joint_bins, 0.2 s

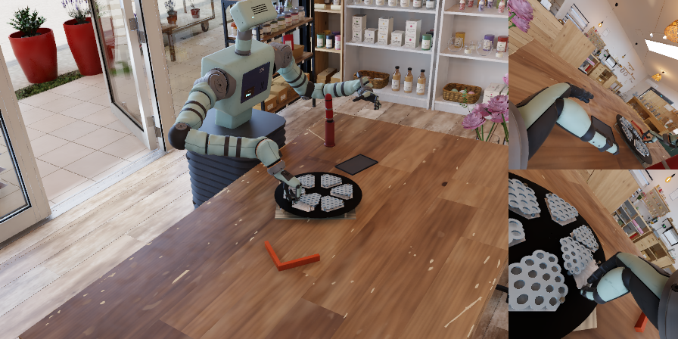R joints 36 78 -36 107 67 -62 62, 533 -366 47, 0 0 -100, 100 0 0, 4, tips 15 27 104, 13 51 105, 5 37 61. L joints 8 40 16 101 134 -69 43, 476 295 155, 0 -100 -3, -100 0 10, 81, tips 13 10 103, 18 -88 105, 4 -90 106. Torso joints 184. Base. Camera 1387 -1623 1007, -55 68 -48, 80 60 -7

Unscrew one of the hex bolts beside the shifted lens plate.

128 128 128 128 128 128 128 0 127 134 127 129 121 127 128 128 128 128 128 128 128 128 128 128 255 128 128 128 128 128 128 128 128 128 128 128 128 128
